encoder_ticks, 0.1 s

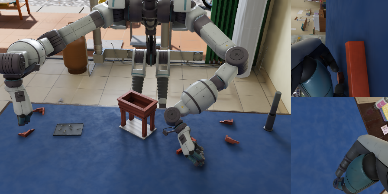R joints 105 38 -53 50 62 -92 -32, 906 -484 1033, -28 -36 -89, 76 48 -43, 0, tips 21 46 153, 25 71 155, 8 55 93. L joints 100 37 -105 90 14 -88 55, 821 307 770, 7 79 -61, -100 4 -6, 18, tips 24 -31 133, 25 -85 135, 8 -55 93. Torso joints 441. Base. Camera 1868 103 1803, -83 -6 -55, -7 100 0
3242,2483,1442,2621,2755,1000,1685,0,21,46,153,25,71,155,8,55,93,3181,2464,849,3070,2205,1046,2679,18,24,-31,133,25,-85,135,8,-55,93,441,0,0,2048

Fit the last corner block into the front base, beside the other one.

3242,2482,1442,2621,2755,1000,1685,0,21,46,153,25,71,155,8,54,94,3178,2464,849,3070,2202,1048,2681,19,24,-31,133,25,-85,135,8,-55,93,441,0,0,2048
